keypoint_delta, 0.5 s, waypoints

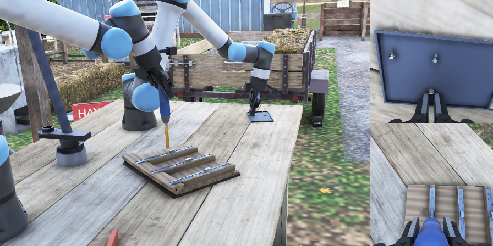R -75 281 1248, 34 91 24, 58 0 -82, 32. L 273 493 1733, -21 98 -2, 8 0 -100, 6. Camera 524, -1 30 96, 100 5 0

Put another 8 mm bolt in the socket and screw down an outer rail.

R500499500518500474481500526 L528500474541504499546504508
